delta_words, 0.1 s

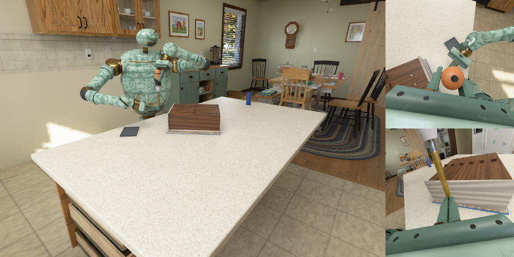R -229 366 1351, 90 28 34, 36 0 -93, 2. L -217 182 1355, -36 84 -40, -75 0 66, 35. Base. Camera 1240, 0 35 94, 100 0 0

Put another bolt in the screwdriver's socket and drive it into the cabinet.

R right 2 away 2 tipaway 2 tipright 5 open 1 L down 1 away 1 tipaway 1 tipright 1 close 35 B500500500
